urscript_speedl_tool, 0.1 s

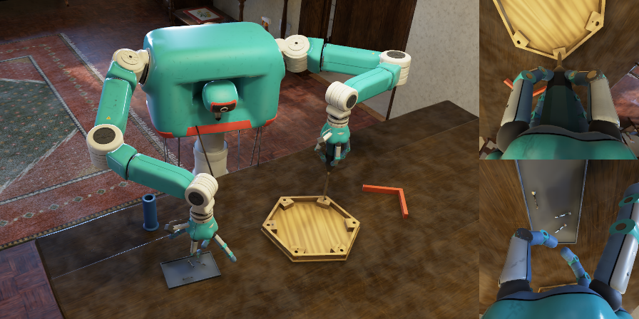R -64 1048 1024, 0 100 0, 42 0 91, 11, tips 0 -13 111, 96 0 109, 0 12 111, -96 0 109. L 313 907 1287, 1 100 0, -99 1 -14, 26, tips 0 20 121, 19 0 122, 0 -20 122, -20 0 122. Base. Camera 1104, 2 58 81, 100 -4 0

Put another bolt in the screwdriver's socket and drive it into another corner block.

speedl(in_tool([0.000, 0.000, 0.000, 0.00, 0.00, 0.00]), a=5) # right
rq_move(231) # right
set_thumb([0.000, 0.000, 0.000]) # right
set_index([0.000, 0.000, 0.000]) # right
set_middle([0.000, 0.000, 0.000]) # right
set_ring([0.000, 0.000, 0.000]) # right
speedl(in_tool([0.000, -0.002, 0.008, 0.00, 0.00, 0.00]), a=5) # left
rq_move(232) # left
set_thumb([0.000, 0.000, 0.000]) # left
set_index([0.000, 0.000, 0.000]) # left
set_middle([0.000, 0.000, 0.000]) # left
set_ring([0.000, 0.000, 0.000]) # left
set_base([0.000, 0.000, 0.00])
